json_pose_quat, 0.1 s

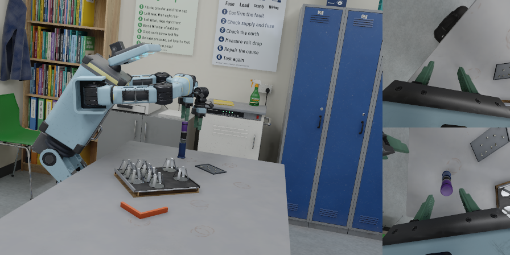R 529 44 236, 1 0 -100, 27 -96 0, 62. L 619 192 160, 0 0 -100, 27 -96 1, 58. Base. Camera 427 -2286 649, 6 98 -20, 99 -4 11
{"right": {"position": [0.529, 0.044, 0.236], "rotation": [0.002, -0.990, -0.138, -0.004], "gripper": 0.062}, "left": {"position": [0.619, 0.192, 0.160], "rotation": [0.003, 0.991, 0.137, 0.002], "gripper": 0.058}, "base": [0.000, 0.000, 0.000]}

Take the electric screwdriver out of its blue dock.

{"right": {"position": [0.533, 0.043, 0.209], "rotation": [0.002, -0.990, -0.137, -0.005]}}
